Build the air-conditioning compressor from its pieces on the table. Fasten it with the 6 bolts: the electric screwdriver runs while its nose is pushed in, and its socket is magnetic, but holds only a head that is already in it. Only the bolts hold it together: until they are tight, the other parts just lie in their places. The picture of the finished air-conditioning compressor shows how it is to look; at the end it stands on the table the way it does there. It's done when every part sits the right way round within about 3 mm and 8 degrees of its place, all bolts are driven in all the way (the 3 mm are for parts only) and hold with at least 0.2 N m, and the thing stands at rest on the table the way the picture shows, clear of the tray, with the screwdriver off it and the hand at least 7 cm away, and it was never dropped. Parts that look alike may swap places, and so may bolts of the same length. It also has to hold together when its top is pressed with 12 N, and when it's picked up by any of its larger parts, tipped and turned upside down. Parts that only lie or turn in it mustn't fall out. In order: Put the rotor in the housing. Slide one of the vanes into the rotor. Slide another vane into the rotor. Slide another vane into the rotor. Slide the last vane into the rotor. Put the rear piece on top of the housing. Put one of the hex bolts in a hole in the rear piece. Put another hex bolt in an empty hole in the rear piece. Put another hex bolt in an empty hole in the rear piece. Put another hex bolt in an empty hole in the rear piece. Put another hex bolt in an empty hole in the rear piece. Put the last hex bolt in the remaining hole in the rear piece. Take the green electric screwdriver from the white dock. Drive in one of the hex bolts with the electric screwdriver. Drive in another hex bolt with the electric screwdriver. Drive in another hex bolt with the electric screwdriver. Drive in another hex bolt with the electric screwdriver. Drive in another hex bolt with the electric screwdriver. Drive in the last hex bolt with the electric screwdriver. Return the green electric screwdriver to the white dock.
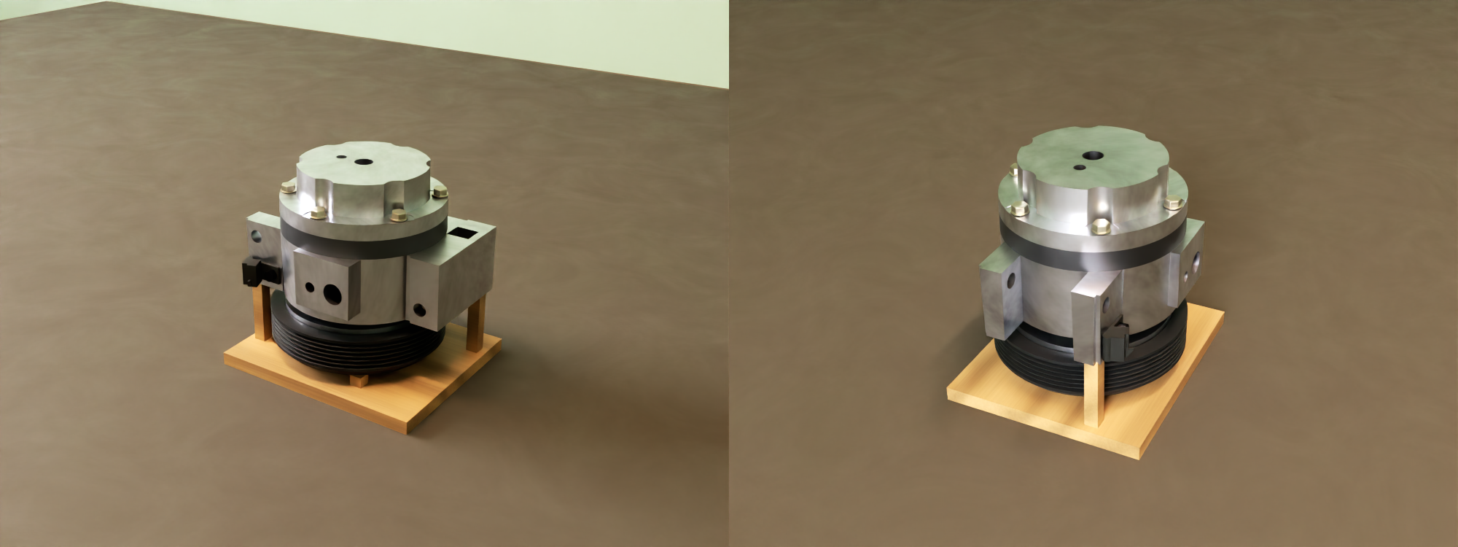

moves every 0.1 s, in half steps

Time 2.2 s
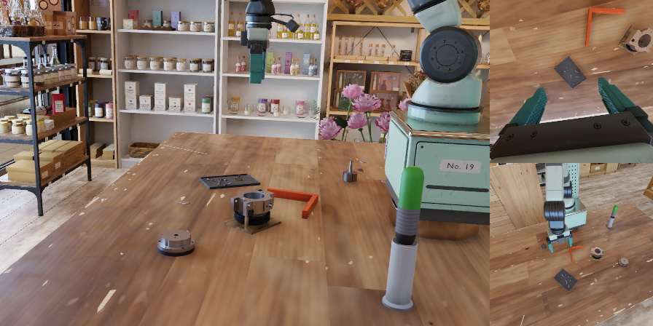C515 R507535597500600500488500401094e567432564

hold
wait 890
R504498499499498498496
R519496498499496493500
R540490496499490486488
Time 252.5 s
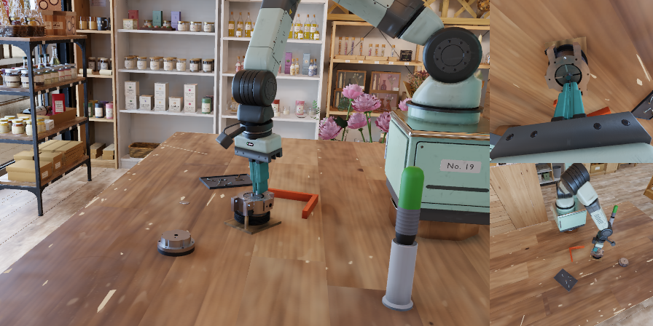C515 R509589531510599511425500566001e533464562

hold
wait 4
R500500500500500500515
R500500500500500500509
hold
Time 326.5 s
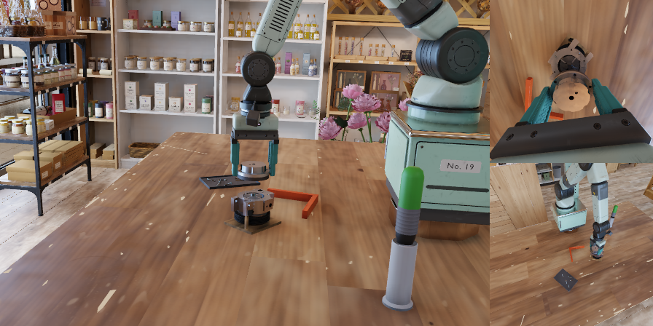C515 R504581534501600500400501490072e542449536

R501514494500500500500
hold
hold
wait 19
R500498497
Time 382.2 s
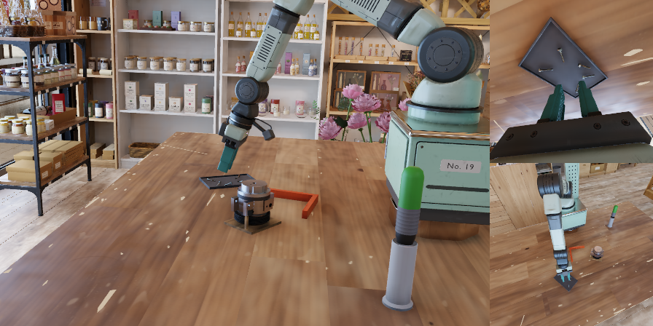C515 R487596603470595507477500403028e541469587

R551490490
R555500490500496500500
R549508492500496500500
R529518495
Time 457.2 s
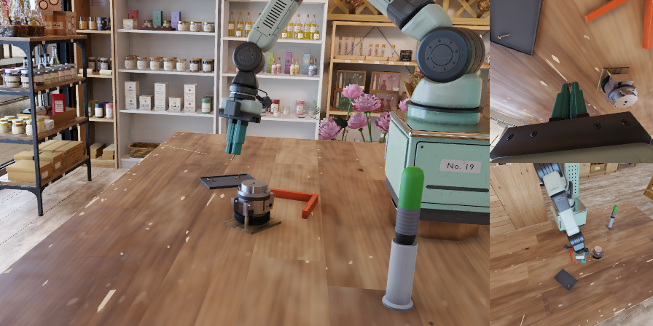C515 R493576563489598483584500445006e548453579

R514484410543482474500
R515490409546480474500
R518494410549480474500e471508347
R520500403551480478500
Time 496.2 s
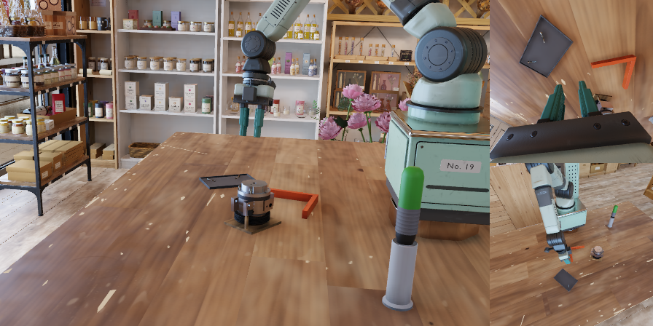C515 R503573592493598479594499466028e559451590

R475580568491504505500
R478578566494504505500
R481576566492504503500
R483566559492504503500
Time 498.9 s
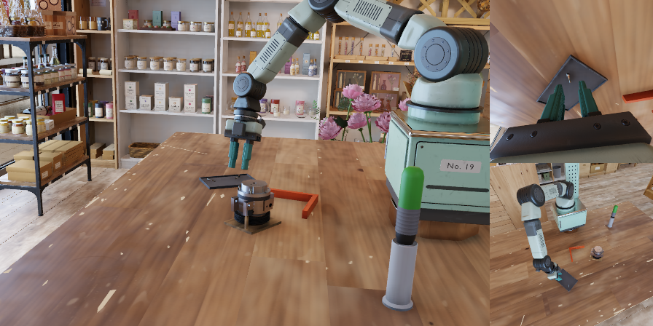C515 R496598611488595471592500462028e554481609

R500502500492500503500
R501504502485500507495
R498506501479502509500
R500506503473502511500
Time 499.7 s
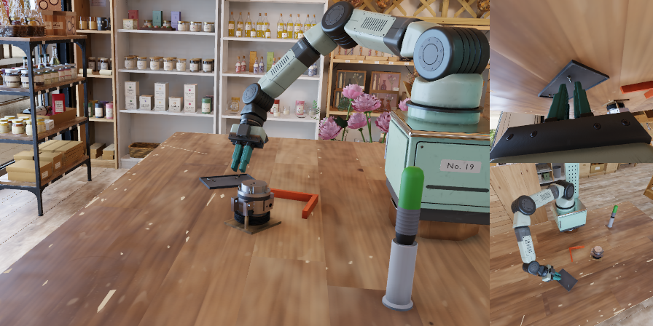C515 R496600612475579443592500460014e567499622

R500508503482502509500
R501512502487500506500
R500512500494500502500
R500512500
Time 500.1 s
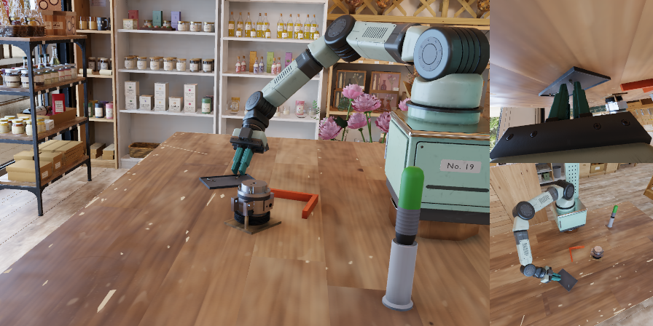C515 R496601612472571436592500460012e569507624

R500510500
R500508500
hold
hold
R500502500500500500496
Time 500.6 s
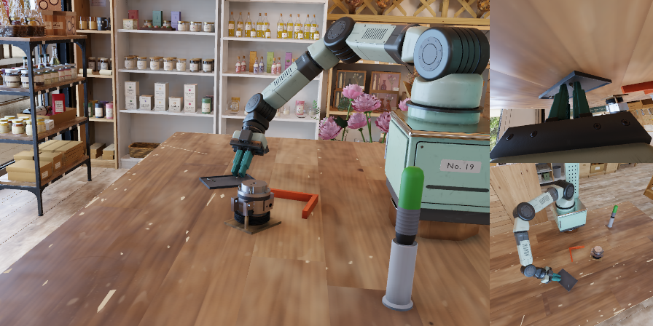C515 R496603612472571436591500460012e569508624

hold
hold
R502502499502500499497
hold
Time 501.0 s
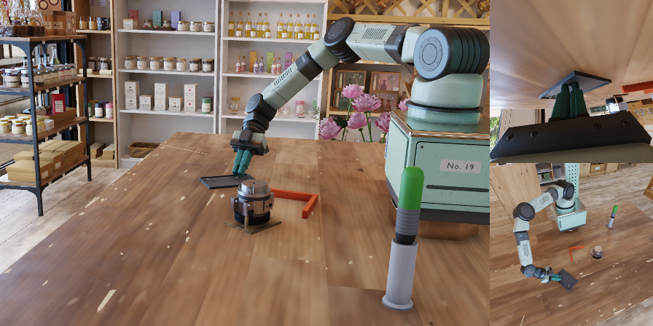C515 R496603612472572436591500460006e569507624

hold
R500502500
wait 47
R502494499
R500480497
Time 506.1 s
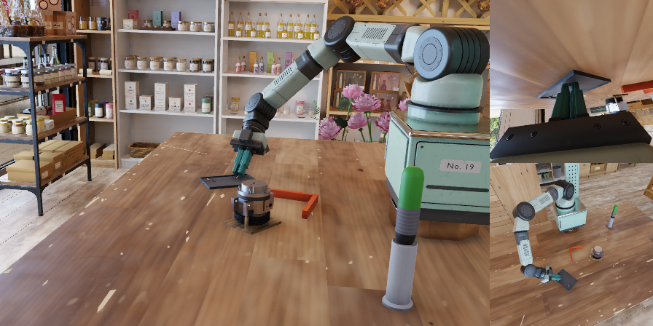C515 R496603612472572436592500460006e569507624

R499462493504500499500
R501446482509498495500
R502432470519496492500
R505424461529494488500
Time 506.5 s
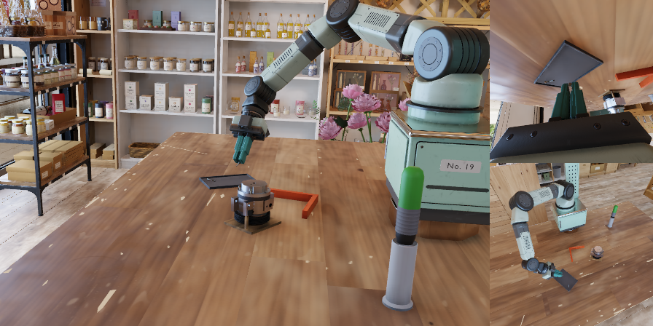C515 R497590607476579444592501461006e569493622

R507416454534492486500
R507416451536492484500
R506414449539492485500
R504414446539492485500
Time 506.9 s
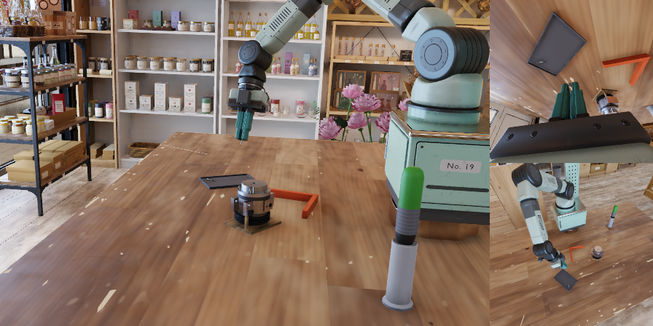C515 R498572597488593467594500467006e563464606

R504420443537490486500
R506426439539488488500
R509432434540484489500
R512440427540480489500
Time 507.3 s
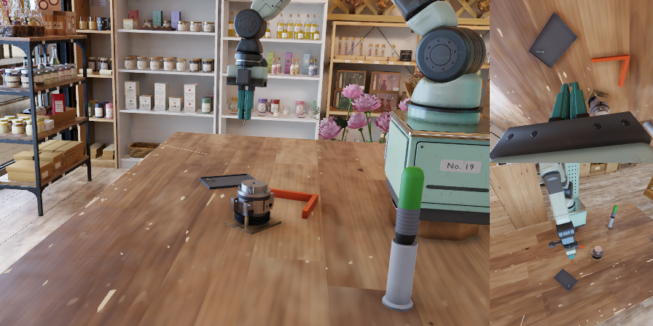C515 R500557584497600494597501476006e560444580

R512452422538476490500
R512460409539470492500
R514474405538466496500
R517488402534464498500
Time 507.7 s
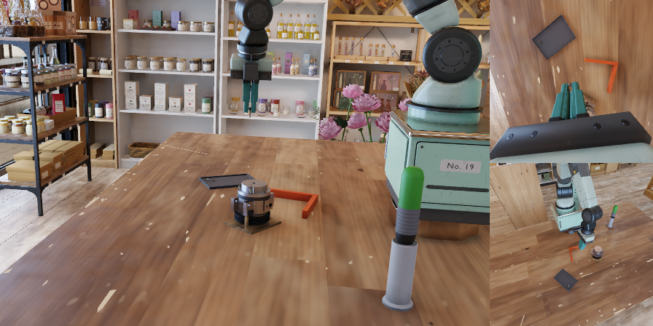C515 R503549565499598522600501499006e560435556

R518500407533462500500
R516512411532460502500
R516524414531458506500
R516536414526458507500
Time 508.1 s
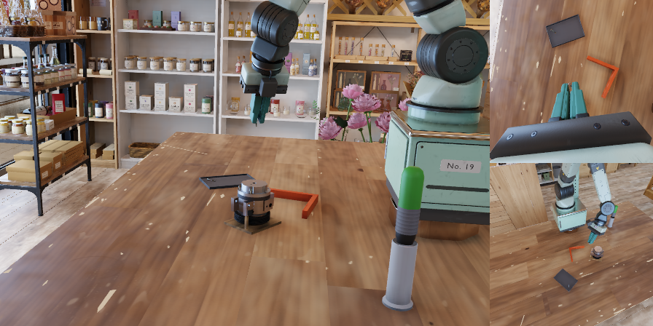C515 R506552549489591540597501524006e560433538

R519548414523456510500
R519558424519458511500
R517566428517458512500
R515572432516458513500
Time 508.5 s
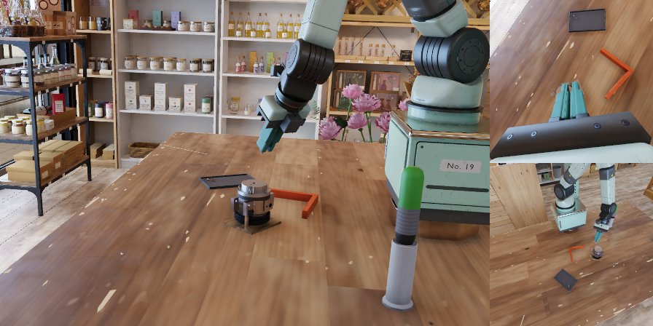C515 R510565530466582547582502557006e555440520

R513572439511462514500
R510566449509470511500
R507554464505480506500
R504540482502490503500
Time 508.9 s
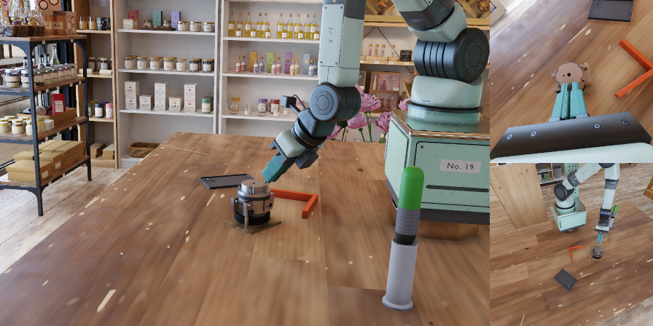C515 R512577521453576544570503571006e549452504

R501526494
hold
R500504500
hold
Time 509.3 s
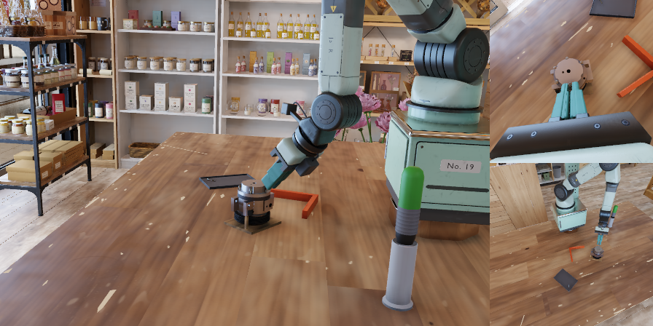C515 R512581520452576543569503572006e547455502

hold
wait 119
R500504497497500500500
R500508497
R502508499
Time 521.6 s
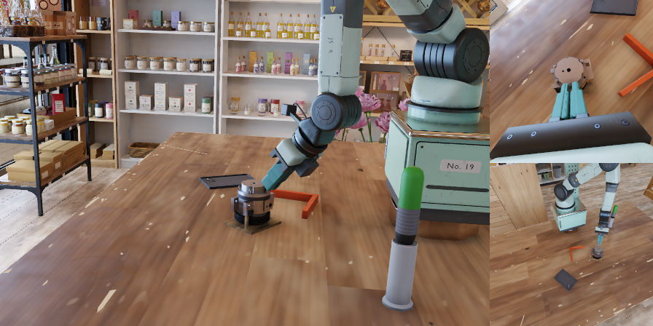C515 R512582520452577542569504572006e547456502

R502506499
R502504499
R502504499
R502506499
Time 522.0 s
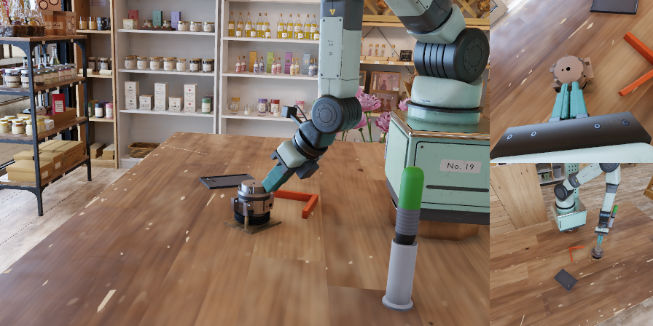C515 R512582520451576543569504572006e547456502

hold
R500500500500500500500
hold
hold
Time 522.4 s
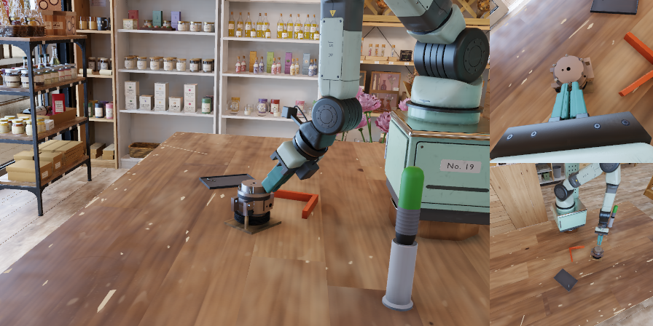C515 R512582520451576543569504572006e546457502

hold
hold
hold
hold
hold
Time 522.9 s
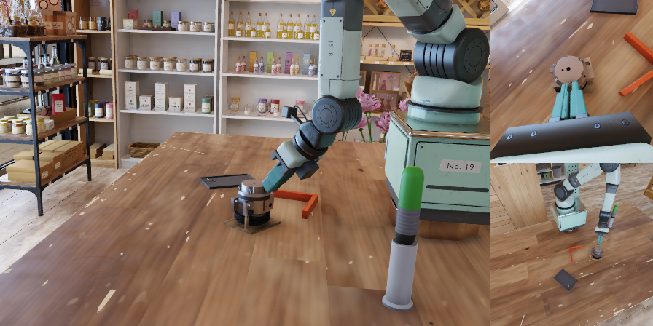C515 R512582520451576543569504572006e547457502

R500500500499500498500
R500498500
R500496500
R500498500
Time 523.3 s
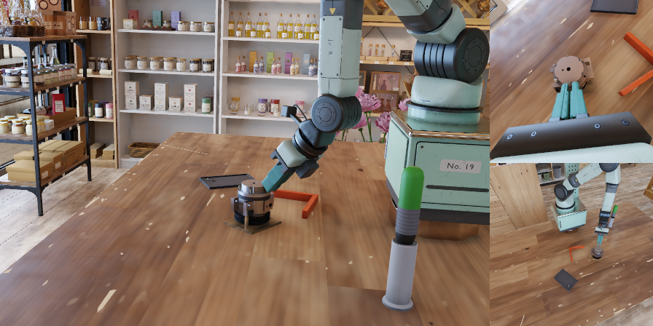C515 R512582520452577542569504572006e547456502

R500502500
R498504501
R498504501
R501504502
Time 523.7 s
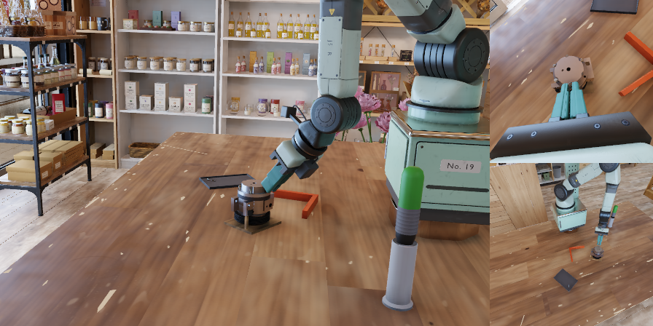C515 R512583520452577542569504572006e546456502

R501506502
hold
R501504502
R501506502
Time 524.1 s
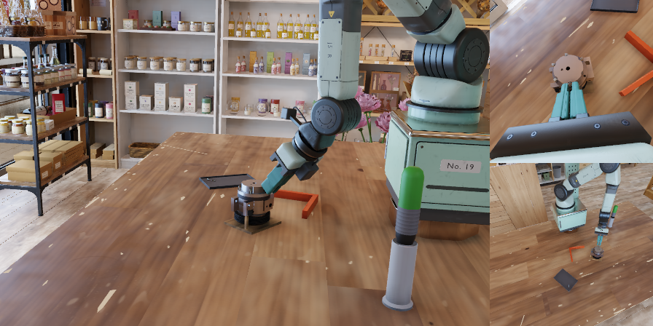C515 R512583520452577542569504572006e546457502

R500508500
R500508500
R500510500
R500510500
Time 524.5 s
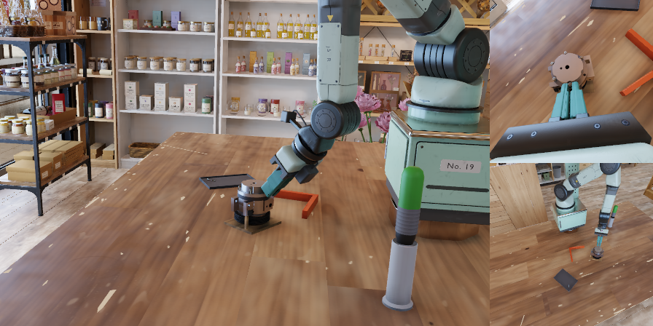C515 R512585520452577542569504572006e545459501

R500508500
hold
hold
hold
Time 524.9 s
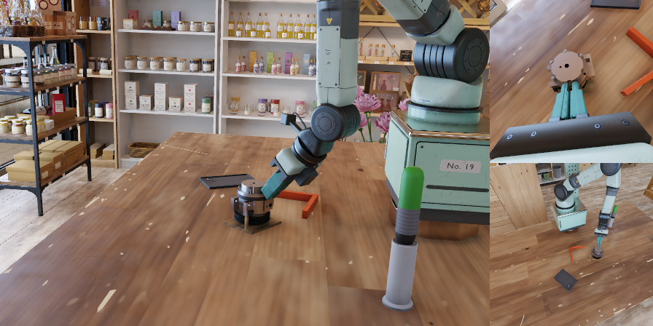C515 R512586520452577542569504572006e544460501

hold
hold
hold
R501500502500500500505
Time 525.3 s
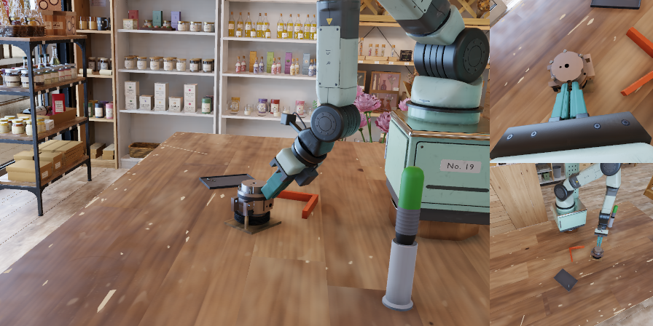C515 R512586520452577542569504572006e544460501

hold
hold
hold
hold
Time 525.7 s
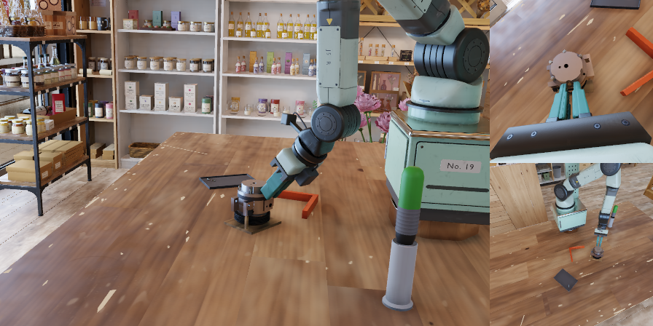C515 R512586520452577542569504572011e544460501

hold
R499500498
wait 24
R501494502
R503480500
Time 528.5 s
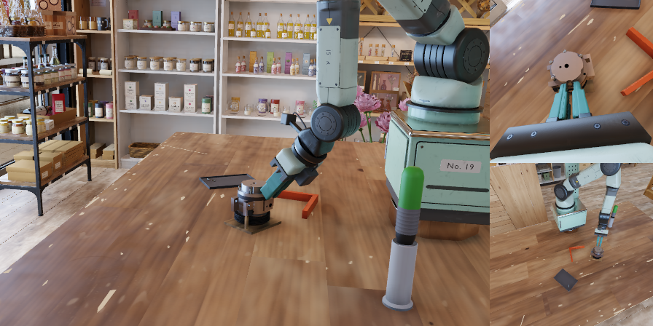C515 R512586520452577542569504572011e544460501

R505468509499498498504
R507462528497498492500
R505464555492496486507
R498468578487494480500
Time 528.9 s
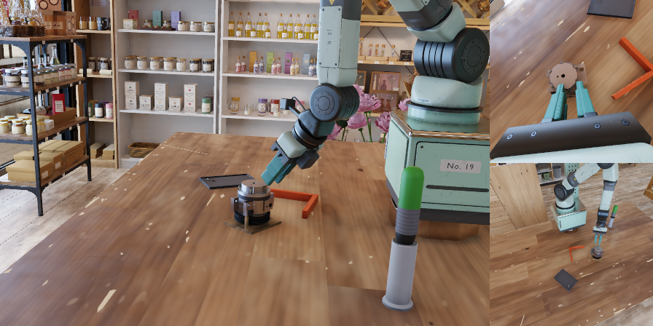C515 R513579524454579540568503573020e548450509

R495478593485492478503
R489488593485492478500
R482494593485492478500
R471498592485492478500
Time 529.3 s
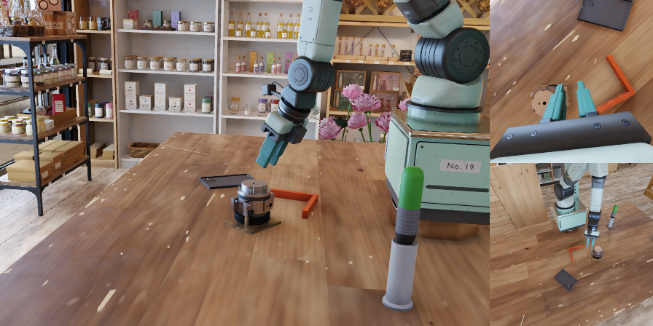C515 R511575545467590527564500577023e549443529

R461504592485494481500
R454510590485494481500
R452514588486494483500
R454518587488494484500e455546520
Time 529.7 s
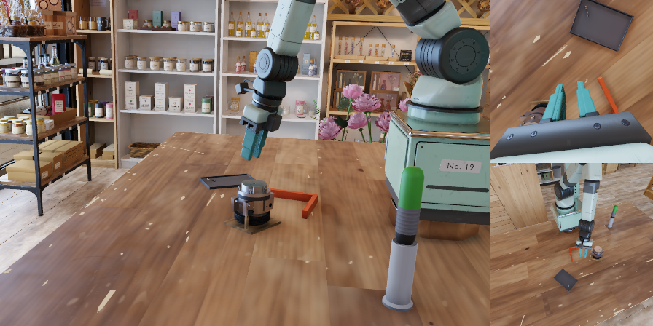C515 R501577565479596516560500580023e543447536

R455524589488496484500
R452530578489496486500
R450534575490496487500
R448542579493496488500
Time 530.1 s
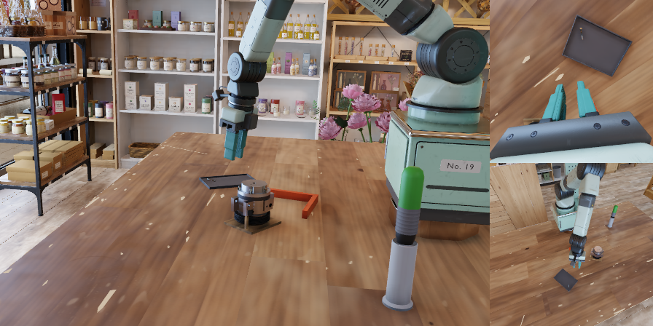C515 R491583582490599507557500582023e532460543

R451544580493496488500
R457542577491496489500
R463538570493496491500
R469542555495496494500
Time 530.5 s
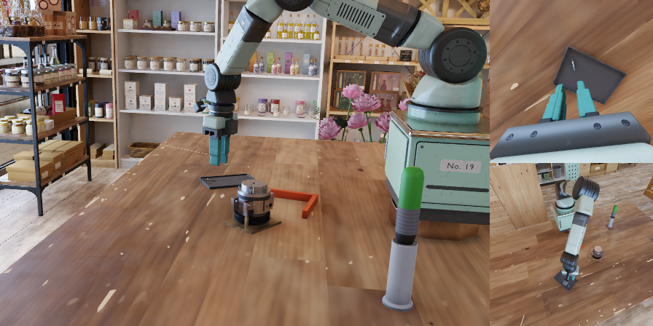C515 R482592599498600501555500584023e524478554

R477542536496498495500
R487536516e494538525
R494526505
R497514500
